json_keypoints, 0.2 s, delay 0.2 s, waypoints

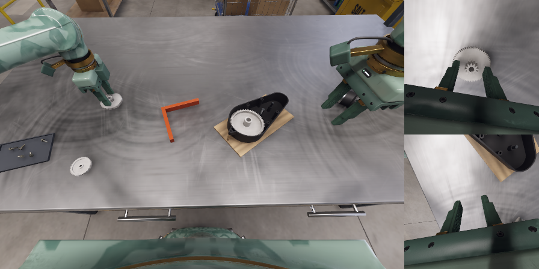R 431 -298 911, 0 0 -100, 99 10 0, 36. L 589 321 793, 0 -1 -100, 99 13 0, 44. Base. Head 0 60. Camera 209 0 1193, 50 0 -87, 0 -100 0
{"right": {"points": [431.0, -298.1, 1030.8, 402.8, -301.3, 910.8, 458.8, -295.4, 910.7]}, "left": {"points": [589.6, 322.2, 912.6, 621.0, 325.1, 792.5, 557.6, 316.6, 792.8]}, "base": [0.0, 0.0, 0.000], "head": [0.000, 1.046]}

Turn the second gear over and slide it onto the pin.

{"right": {"points": [432.1, -297.3, 1030.6, 403.4, -300.8, 910.7, 459.5, -294.8, 910.4]}, "left": {"points": [589.5, 322.2, 906.6, 621.0, 325.1, 786.5, 557.6, 316.6, 786.7]}, "base": [0.0, 0.5, 0.000], "head": [-0.003, 1.044]}
